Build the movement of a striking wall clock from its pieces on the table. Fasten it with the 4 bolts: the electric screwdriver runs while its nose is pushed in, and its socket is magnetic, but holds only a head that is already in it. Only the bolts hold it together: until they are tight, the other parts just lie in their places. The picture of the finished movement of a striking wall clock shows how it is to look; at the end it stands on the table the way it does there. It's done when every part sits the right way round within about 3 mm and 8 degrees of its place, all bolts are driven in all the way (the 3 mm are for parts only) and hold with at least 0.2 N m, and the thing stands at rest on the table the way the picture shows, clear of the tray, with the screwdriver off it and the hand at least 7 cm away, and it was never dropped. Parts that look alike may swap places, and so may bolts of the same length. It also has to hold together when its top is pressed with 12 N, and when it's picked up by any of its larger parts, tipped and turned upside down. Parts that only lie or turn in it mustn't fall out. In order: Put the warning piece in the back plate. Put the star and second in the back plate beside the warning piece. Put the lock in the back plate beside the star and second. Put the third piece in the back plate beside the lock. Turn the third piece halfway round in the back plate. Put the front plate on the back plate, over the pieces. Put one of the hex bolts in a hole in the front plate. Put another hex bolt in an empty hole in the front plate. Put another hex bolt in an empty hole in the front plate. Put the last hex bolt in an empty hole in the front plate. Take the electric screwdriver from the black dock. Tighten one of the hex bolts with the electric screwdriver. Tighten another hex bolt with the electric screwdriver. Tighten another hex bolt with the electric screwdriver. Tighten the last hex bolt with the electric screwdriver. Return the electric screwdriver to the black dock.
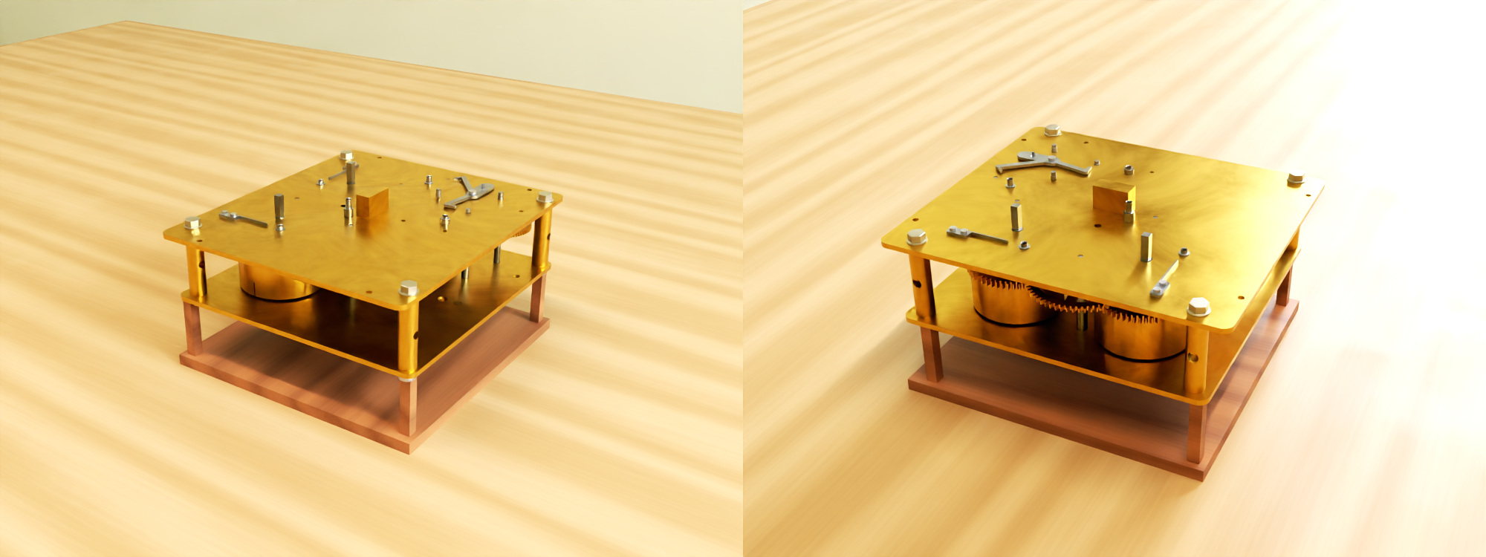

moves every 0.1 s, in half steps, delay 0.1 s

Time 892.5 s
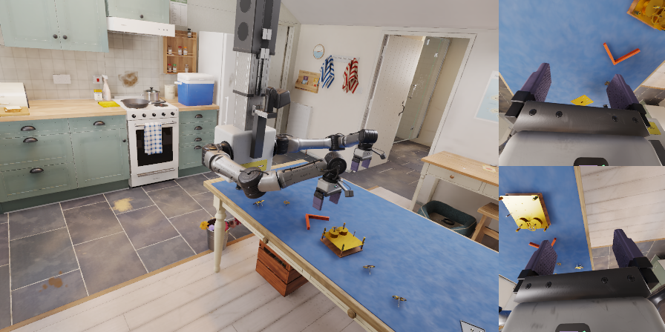C523 R592645503499600500422499438094e518632511 L664645611500600499422500438094e650634683

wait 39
R500496500 L500496500
R500486500 L500486500e500486500
R500474500 L500474500e500472500
R500460500e500460500 L500462500e500460500
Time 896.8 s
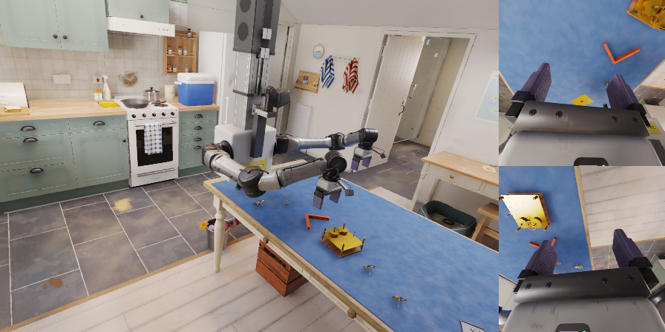C523 R592643503499600500422499438094e518631511 L664643611500600499422500438094e650633683

R500452500e500452500 L500452500e500450500
R500442500e500442500 L500442500e500442500
R502436499e500436500 L502436499e500434500
R502434499e499432498 L502434499e501432502
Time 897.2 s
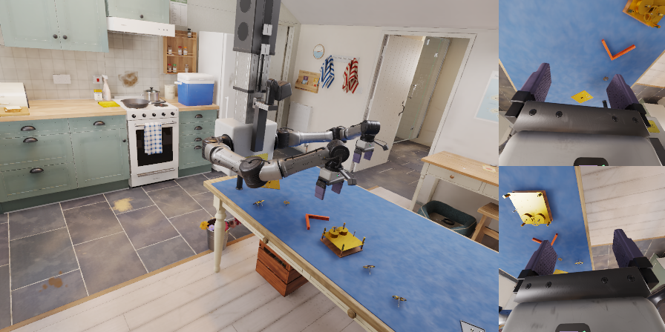C523 R592632503499600500421499438094e518621512 L664631611500600499422500438094e650623683

R500434500e498432496 L500432500e501432502
R500434500e500434496 L498434501e503434501
R500438500e500440496 L500440500e503438501
R500446500e501448493 L500448500e504446500
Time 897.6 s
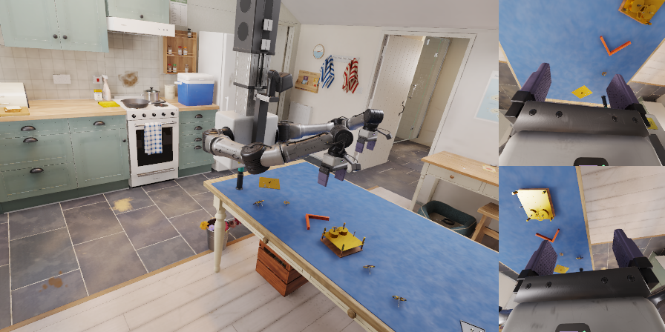C523 R592617502499600500422499438094e518606512 L664617611500600499422500438094e650608683

R500456500e500458491 L500456500e505456502
R500470500e500470491 L500468500e505468502
R500482500 L500482500
hold
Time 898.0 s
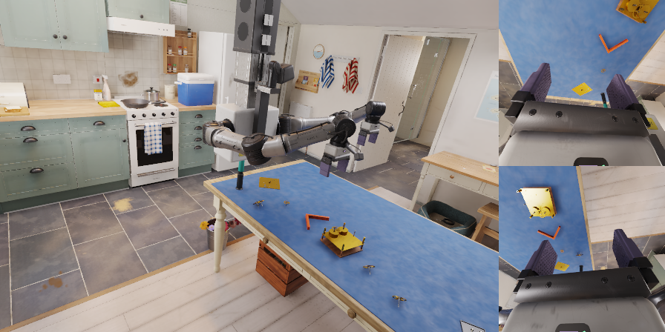C523 R592608502499600500422499438094e518595512 L664608611500600499422500438094e650598683

hold
hold
hold
hold
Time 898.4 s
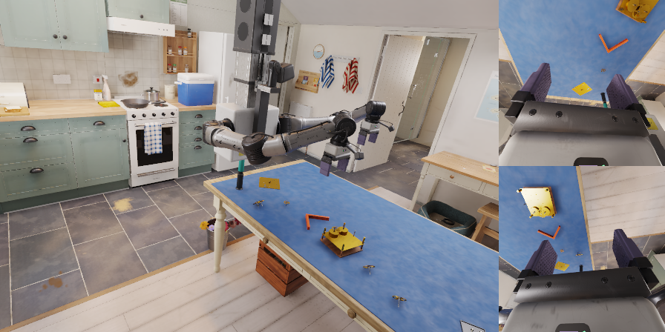C523 R592608502499600500422499438094e518596512 L664608611500600499422500438094e650598683

B499500499
B493500496
B482500491
B469500484
B458500477
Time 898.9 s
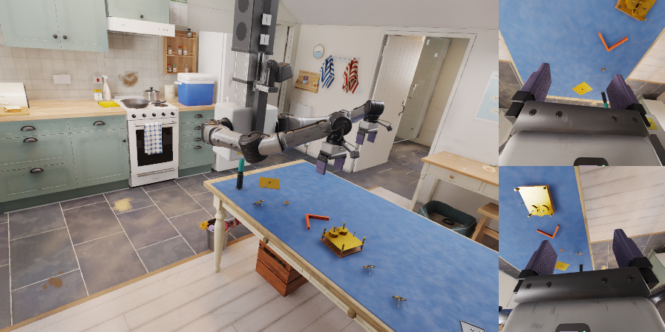C523 R585608506499600500420499440094e510595518 L659608612500600499420500440094e647598685

B449499473
B441498469
B437496467
R499502503 B435494465
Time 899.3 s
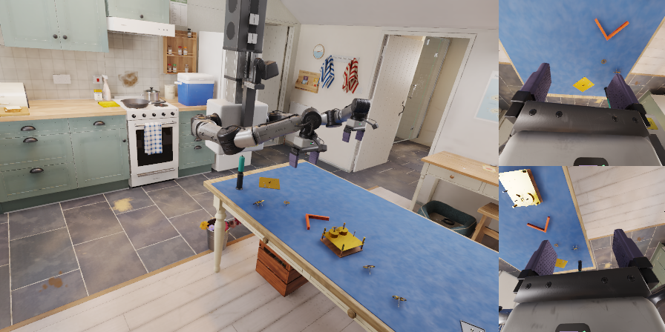C523 R557608518499600501415499448094e484596537 L641608617500600499415500448094e635598691

B436493466
B440492468
B446491471
B454491474
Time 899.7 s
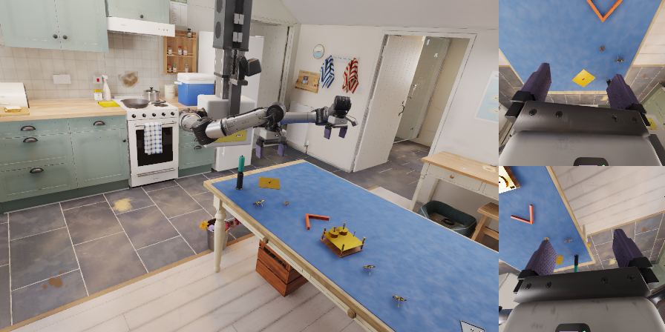C523 R527609533499600501410499456094e456596558 L620608624500600499410500456094e622598697

B464492479
B475494486
B487497493
hold
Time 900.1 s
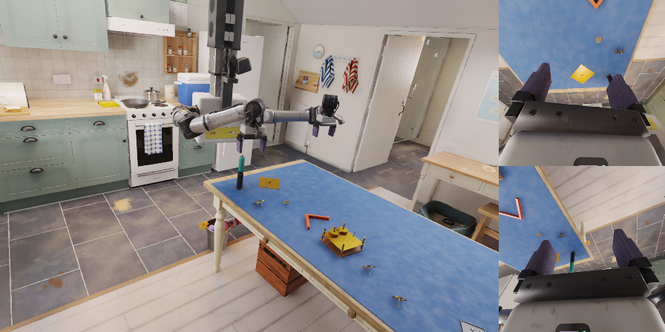C523 R512609540499600501408499460094e444596568 L610609626500600499408500460094e615598699

hold
hold
hold
hold
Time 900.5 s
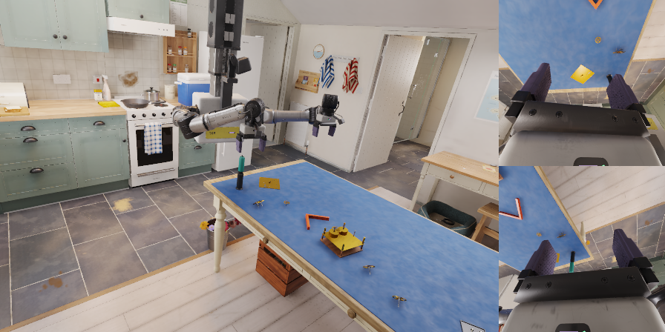C523 R513608540499600501408499460094e443596569 L610608626500600499408500460094e615598700

hold
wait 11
R494502501 L498506501500500500460
R480508504e470500491 L494518501500498500460e500498509
R461516507497502499500e442496483 L487536500500496500460
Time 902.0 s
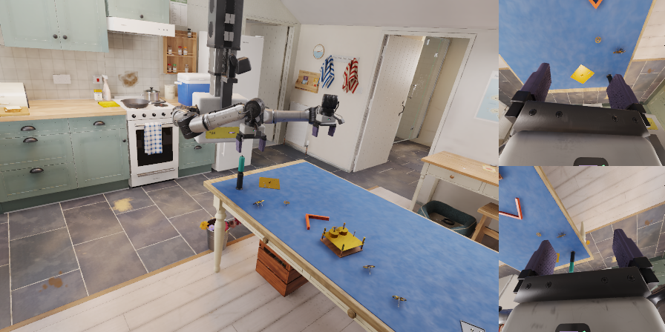C523 R512609540499600501408499460094e443596568 L610609626500600499408500460094e615598700

R438522510e409490482 L476558497500494500500
R420530515497502499500e390484484 L469576496500492500500e501518515
R406534515497504499500e378478492 L463586499500492500460
R403536517499504498500e377480499 L463588499500492500460
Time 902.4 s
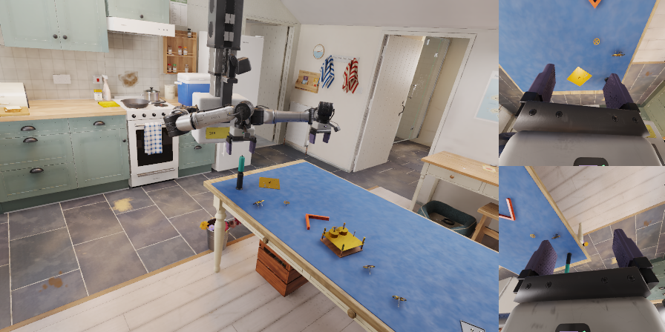C523 R497614543499600498408499462094e418593565 L604623625500600499410500456072e615601703

R401540518499504498500 L463594499501490502460
R404540519497504499500 L462594497500490500460
R404542519497504499500 L463594499500490500462
R404540519497504499500 L463592499498490501500
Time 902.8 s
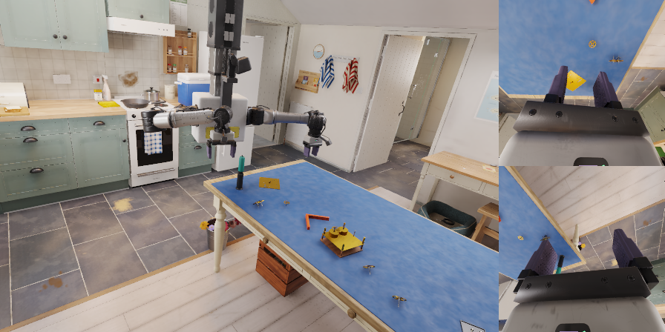C523 R477623547500600495406499465094e395596566 L596643625501600500414500449036e615607704

R403536517497504499500e399518528 L462592497498492501500
R404534519497504499500 L461594495500492500500
R406532518497504499500 L460592496500490500500
R406534518497504499500 L462590497500490500500
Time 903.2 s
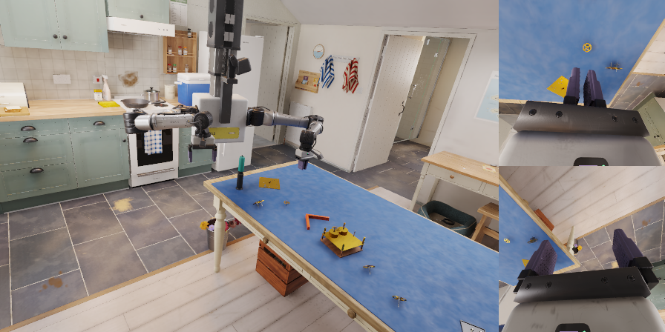C523 R458630550501600493406499467094e378599571 L589661624500600499417500444011e615612702

R403538517497504499500 L466586500500492500500
R400540516497504499500 L470572500500494500500e497520481
R402542515497504499500 L478552500500496500500
R405540516497504499500 L487532500500496500500
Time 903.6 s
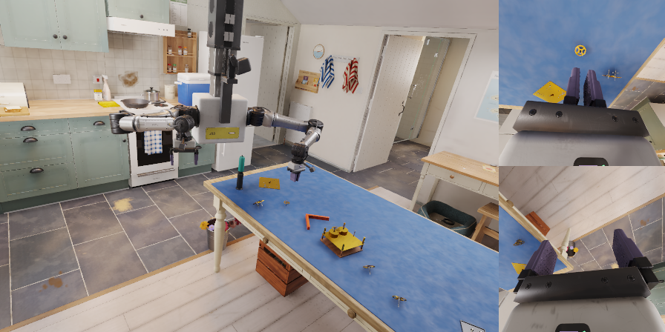C523 R434639554502600490404499470094e353605585 L581680624500600500421500439011e615619697

R406540518497502499500 L494516501
R404538519497502499500
R403536517497504499500
R403534517496504500500
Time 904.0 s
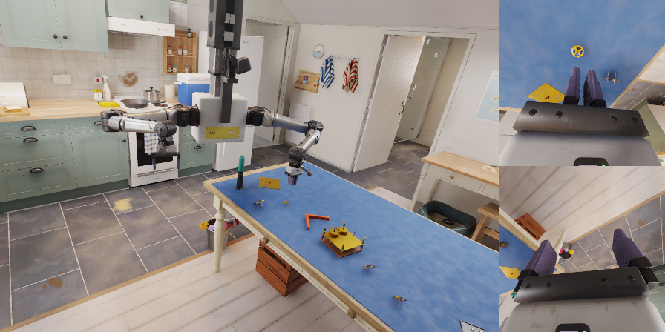C523 R416647557503599488404499472094e341608598 L579684624500600500422500438011e614620696

R402534520496504500500
R406534518497504499500
R413536519497504499500
R427532516497504499500
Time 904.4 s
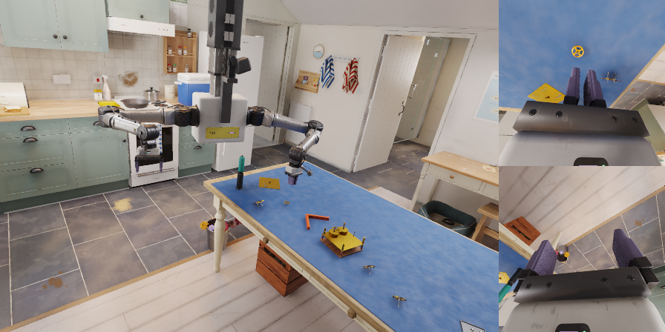C523 R395654561503599486403499475094e328608618 L579683624500600500422500438011e614620696

R446522513
R465514507
R483506502
hold
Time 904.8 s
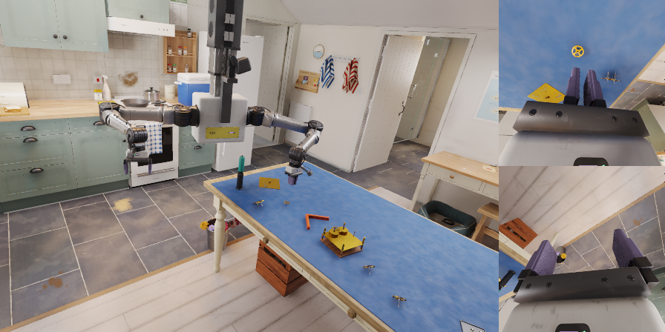C523 R383660564503599484403500477094e324606630 L579683624500600500422500438011e614620696

hold
hold
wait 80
L500500500500502500500
L499506503500510500500
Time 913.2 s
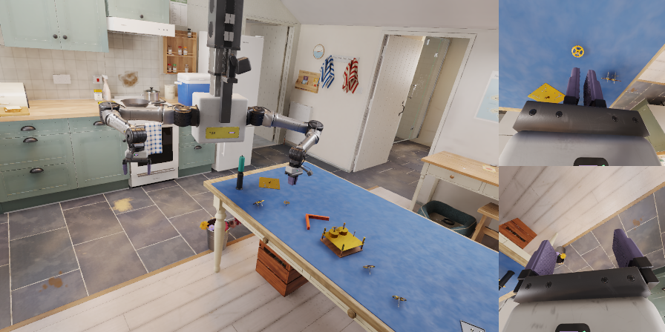C523 R382660564503599484403499477094e324606630 L579683624500600500422500438011e614620696

L498514505500518500500
L497522508500526500500
L497528508500532500500
L497530506500534500500
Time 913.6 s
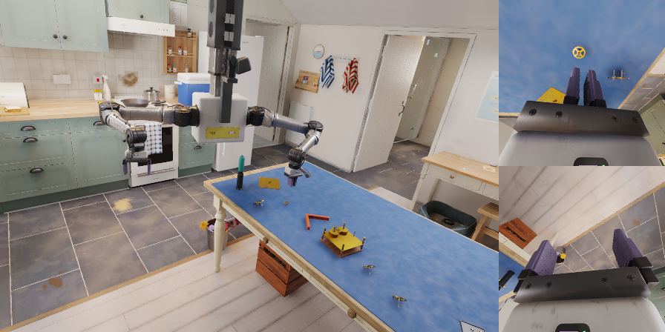C523 R382660564503599484403499477094e324606630 L579688626500600500411500454011e614621697

L496528505498536501500
L495526507500536500500
L497526508500534500500
L497526506500534500500
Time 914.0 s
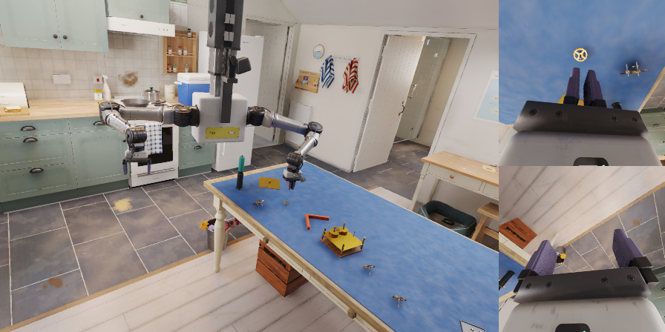C523 R382660564503599484403499477094e324606630 L578693627500600499403500475011e614623697

L497526506500536500500
L498524505500536500500
L498522505500534500500
L498528505500524500500
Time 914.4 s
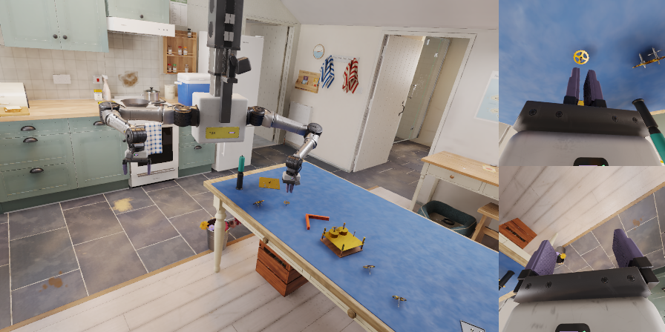C523 R382660564503599484403499477094e324606630 L578698628500600499400500502011e614625697

L498538505500514500500e498508492
L498542505500506500500
L500534500
L502520499
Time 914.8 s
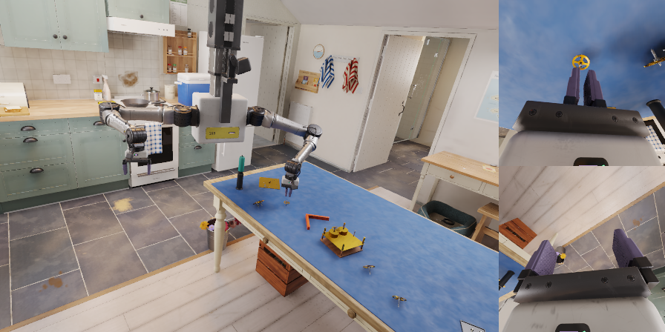C523 R382660564503599484403499477094e324607630 L577707629500600499401500512011e613628695

hold
L500500500
hold
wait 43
L500510500
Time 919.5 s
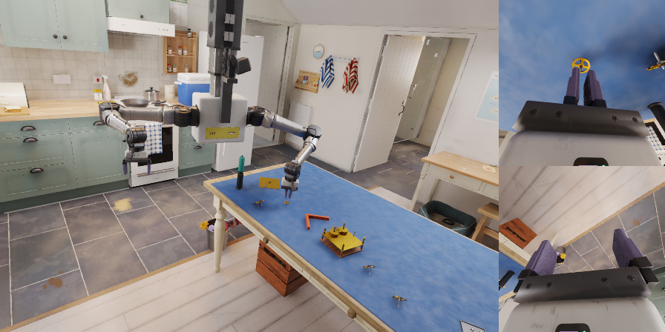C523 R382660564503599484403499477094e324607630 L577708629500600499401500511011e613628695

L500522500
L500528500
L499530498
L499524498
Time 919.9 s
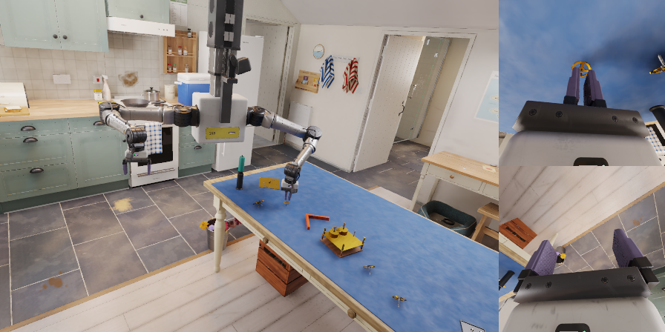C523 R382660564503599484403499477094e324607630 L577712629500600499401500511011e613630694

L501518497
L502516499
L500514500
L498510501
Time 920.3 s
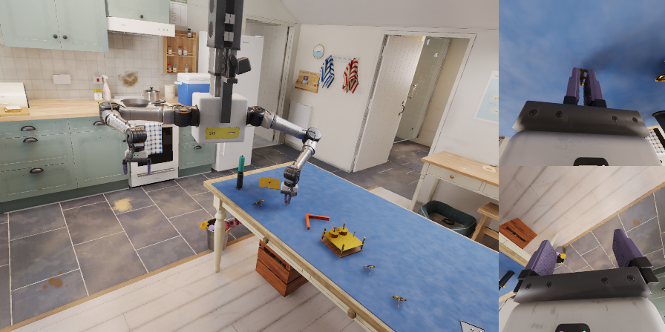C523 R382660564503599484403499477094e324607630 L577717629500600499401500511011e612632692

L500508500
hold
hold
hold
hold
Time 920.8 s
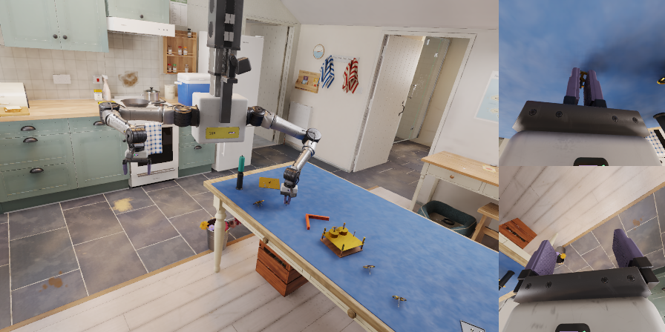C523 R382660564503599484403499477094e324607630 L577717629499600499401500511011e612633692

hold
L500504500500500500489
hold
hold
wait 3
